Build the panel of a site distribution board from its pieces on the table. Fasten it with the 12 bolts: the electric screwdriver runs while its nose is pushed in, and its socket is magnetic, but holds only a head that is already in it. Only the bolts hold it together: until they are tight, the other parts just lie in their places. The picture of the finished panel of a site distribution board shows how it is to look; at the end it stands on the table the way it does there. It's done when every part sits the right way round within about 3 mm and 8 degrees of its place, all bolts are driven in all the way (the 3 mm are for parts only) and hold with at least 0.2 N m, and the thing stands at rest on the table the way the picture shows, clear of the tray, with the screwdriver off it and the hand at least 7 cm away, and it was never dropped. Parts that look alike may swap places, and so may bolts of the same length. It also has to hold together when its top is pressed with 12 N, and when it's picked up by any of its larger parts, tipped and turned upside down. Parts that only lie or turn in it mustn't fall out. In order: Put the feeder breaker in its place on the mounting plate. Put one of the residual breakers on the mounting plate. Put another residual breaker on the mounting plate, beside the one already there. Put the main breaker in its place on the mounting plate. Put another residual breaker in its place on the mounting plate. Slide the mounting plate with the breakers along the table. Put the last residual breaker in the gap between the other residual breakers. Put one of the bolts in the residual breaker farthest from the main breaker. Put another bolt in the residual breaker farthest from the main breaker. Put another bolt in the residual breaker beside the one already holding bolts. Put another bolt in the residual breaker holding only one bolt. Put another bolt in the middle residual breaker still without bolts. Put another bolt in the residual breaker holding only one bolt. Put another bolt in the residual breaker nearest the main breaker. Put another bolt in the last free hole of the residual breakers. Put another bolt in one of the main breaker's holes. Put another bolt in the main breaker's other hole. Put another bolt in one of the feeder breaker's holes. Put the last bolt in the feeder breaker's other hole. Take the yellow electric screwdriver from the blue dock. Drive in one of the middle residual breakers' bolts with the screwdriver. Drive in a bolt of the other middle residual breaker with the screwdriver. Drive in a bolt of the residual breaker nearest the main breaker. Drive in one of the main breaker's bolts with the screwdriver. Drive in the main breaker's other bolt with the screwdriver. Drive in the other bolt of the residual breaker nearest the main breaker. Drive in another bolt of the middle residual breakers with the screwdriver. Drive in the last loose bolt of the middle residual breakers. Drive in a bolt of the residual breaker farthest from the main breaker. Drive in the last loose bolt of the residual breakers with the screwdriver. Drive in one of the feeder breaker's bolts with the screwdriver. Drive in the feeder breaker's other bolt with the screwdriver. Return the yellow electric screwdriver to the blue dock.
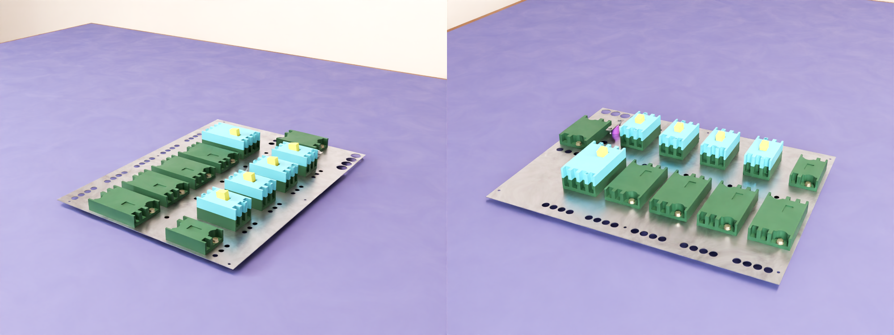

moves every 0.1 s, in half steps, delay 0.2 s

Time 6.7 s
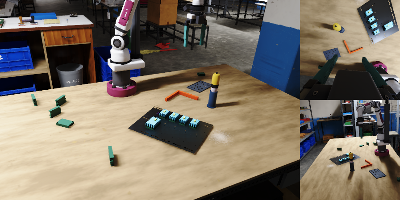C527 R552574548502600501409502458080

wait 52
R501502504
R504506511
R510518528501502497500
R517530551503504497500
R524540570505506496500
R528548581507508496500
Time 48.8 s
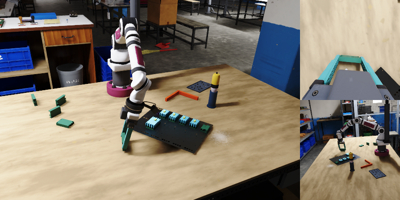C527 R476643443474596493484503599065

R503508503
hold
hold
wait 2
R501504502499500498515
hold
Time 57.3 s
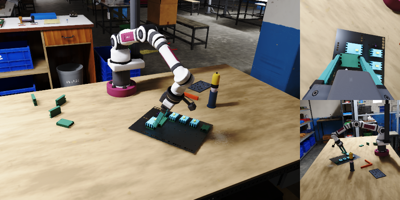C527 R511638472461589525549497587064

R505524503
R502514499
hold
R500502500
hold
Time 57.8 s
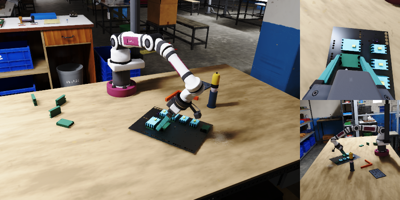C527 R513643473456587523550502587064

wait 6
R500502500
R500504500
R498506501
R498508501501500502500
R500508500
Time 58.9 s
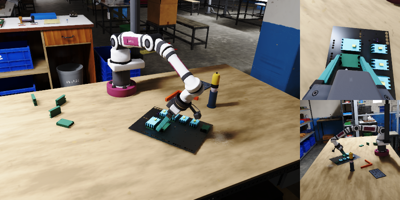C527 R513644473456587523550502587064

R502508499
hold
R500504500
R500504500500500500500
hold
hold
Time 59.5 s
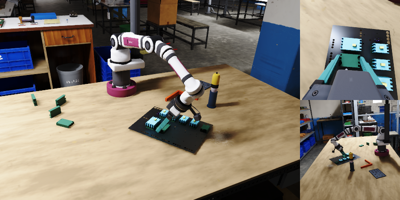C527 R513645473455586524550502587064

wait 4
R498504501500500500514
R498504501500500500508
hold
R500500500
hold
hold
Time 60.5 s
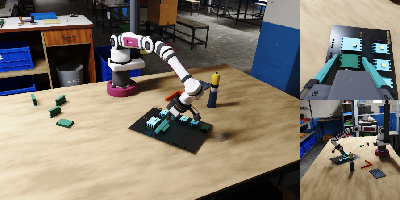C527 R513646473456586524550502587072

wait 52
R500498500
R500494500
R500486500
R497474499
R485468492500504500508
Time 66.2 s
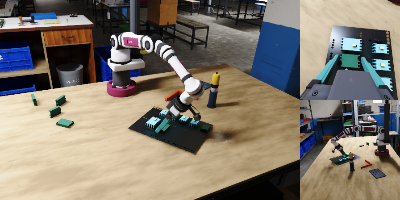C527 R513644473456586524550502587072

R468470486500512500500
R447476476500518500500
R426484468501522502500
R412490464501526502500
R408492464500528500500
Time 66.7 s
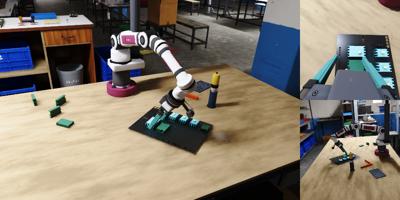C527 R501637468459587529560502580080

R404494467500528500500
R402494474499528503500
R400494479499530503500
R399494483501528502500
R399494488501528502500
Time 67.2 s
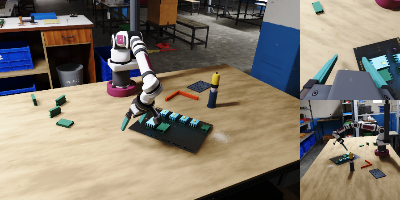C527 R475636460469587539580502560080

R399494494498528501500
R398494499498528501500
R398492503501528502500
R399492507501528502500
R399492513501528502500
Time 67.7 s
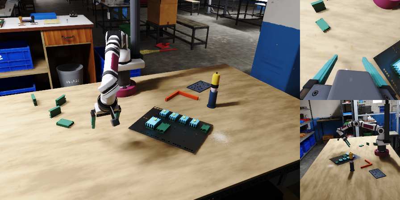C527 R447634459481587546593501537080

R401492519501528502500
R403492524501528502500
R402490529501528502500
R403490531501528502500
R409492531501526502500
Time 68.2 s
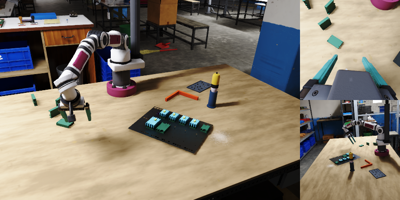C527 R420631465494587550600501510080

R422494533501522502500
R439496527501518502500
R461496517500510500500
R482498508500504500500
R494500502
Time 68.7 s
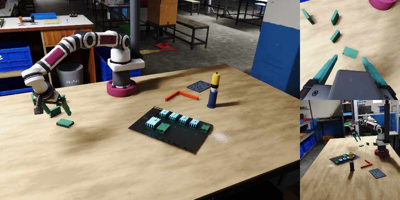C527 R401630472504587550600501491080

hold
R500500500
hold
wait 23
R501502502
R504508505500504500500
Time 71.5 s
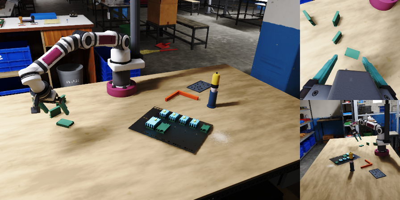C527 R400630473503587550600502490080

R505516509498510501500
R511532520498520501500
R516548528500528500500
R516554528500526500500
R512550523500520500500
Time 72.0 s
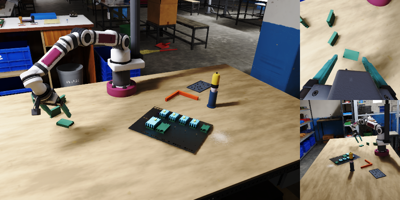C527 R403637477510587549597502477080

R508540516500512500500
R505530509
R502518506
R501510504
hold
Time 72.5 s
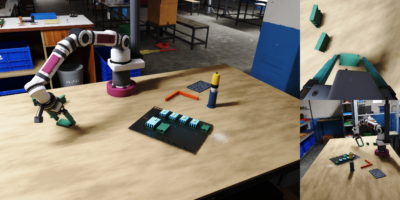C527 R405647481515587548594502467080

hold
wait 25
R500500500500500500460
R500500500500500500460
R500500500500500500460
R500500500500500500460
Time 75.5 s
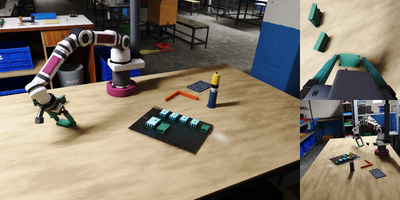C527 R405647481515587548594502467070

R500500500500500500490
R500500500500500500490
R500500500500500500490
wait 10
R500494500
R502488499
R506476498496498499500
R514466497489494498500
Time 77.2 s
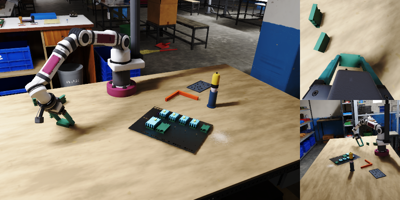C527 R405646481515587547595502468065

R530466494477486493500
R545468491465478491500
R558474489454472488500
R565480486447468486500
R567488486446466484500
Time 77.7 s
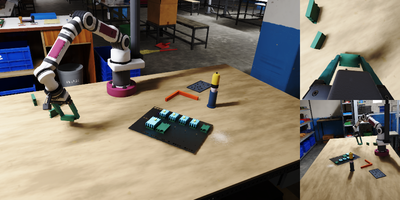C527 R414638479514596525598490484065

R565494486446466484500
R565498486446466483500
R567500486444464483500
R568502483444464483500
R568504483446466483500
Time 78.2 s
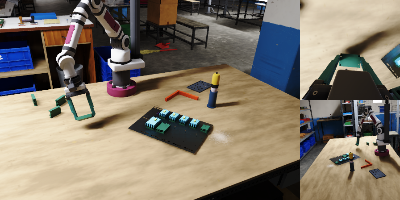C527 R435637475528593478593479530065

R568506483445468481500
R568508483443468481500
R569514485441470482500
R567520486446472483500
R557524487452478484500
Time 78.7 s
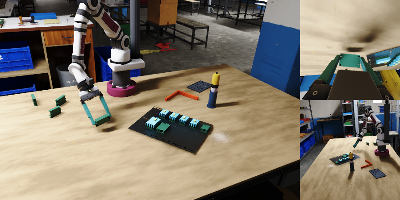C527 R452640471550571451578488561065

R544526492463484485500
R526524495478490491500
R514518497488496496500
R506512498
hold
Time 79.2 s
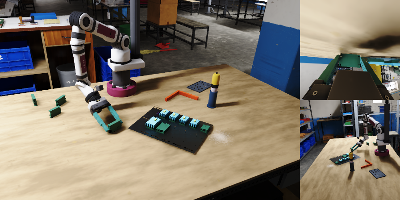C527 R462646469563550441568500573065

hold
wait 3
R499502498500500500515
hold
hold
R500500500
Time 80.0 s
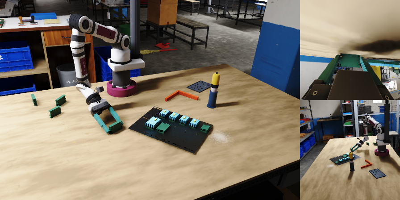C527 R462647469563550441568500573079

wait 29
R500500500503500501500
R500500500503500503500
R500500500507500508500
R500500500511500513500
R500498500517500518500
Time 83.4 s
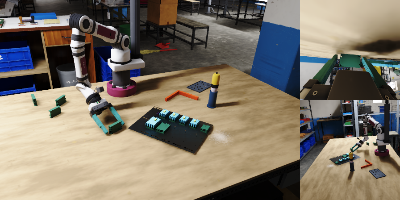C527 R462647469562552442569500573080

R500498500520498521500
R500500500520498521500
R500500500520500521500
R500500500520500521500
R500500500520500521500
